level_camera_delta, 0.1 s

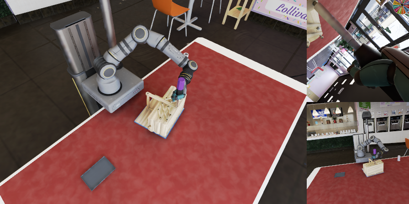R 92 683 562, -88 9 -46, 47 7 -88, 0, tips 31 55 85, 16 29 61, 5 28 61. Base. Camera 946, 1 79 61, 100 -1 0

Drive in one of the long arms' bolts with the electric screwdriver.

R503491504500500499500t497508495i502508482m500510487 B500500500
